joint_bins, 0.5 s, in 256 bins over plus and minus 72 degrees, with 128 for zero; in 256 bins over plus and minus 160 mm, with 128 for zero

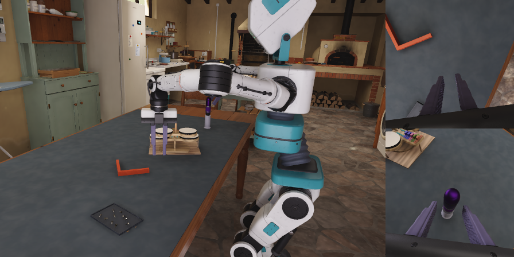R joints 103 84 -104 70 -57 72 116, 490 -539 937, 41 40 -82, 70 -72 0, 60. L joints 116 58 -121 101 102 -79 153, 459 330 908, 0 0 -100, -91 -42 0, 27. Torso joints 324. Base. Camera 24 1240 1311, 30 -91 -29, -94 -33 4

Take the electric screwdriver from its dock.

118 122 124 129 134 113 125 100 127 128 128 128 128 129 128 53 131 128 128 128
